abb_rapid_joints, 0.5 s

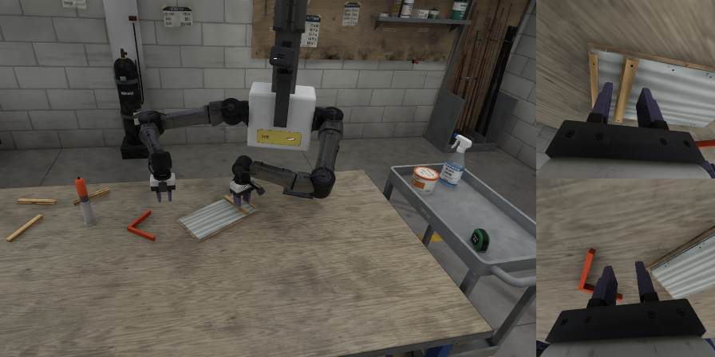R joints 46 78 -52 111 80 -88 14, 423 -455 91, 1 -1 -100, -29 96 -1, 31. L joints 70 -2 -87 99 71 -98 -33, 364 -136 66, 0 1 -100, 73 -68 -1, 39. Torso joints 241. Base. Camera 1576 2 969, -84 -2 -54, -7 100 6
T_ROB_R: MoveAbsJ [45.5,77.7,-51.7,111.4,79.8,-88.2,13.8], vmax, fine, tool0;
T_ROB_R: g_MoveTo 31.1;
T_ROB_L: MoveAbsJ [69.6,-2.5,-86.9,99.0,70.6,-97.6,-33.4], vmax, fine, tool0;
T_ROB_L: g_MoveTo 39.2;
Set_torso [241.1];
Set_base [0.0,0.0,0.0];

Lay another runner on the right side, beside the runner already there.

T_ROB_R: MoveAbsJ [39.6,88.8,-51.9,102.4,86.4,-78.2,15.3], vmax, fine, tool0;
T_ROB_R: g_MoveTo 37.8;
Set_base [0.0,-0.1,0.0];
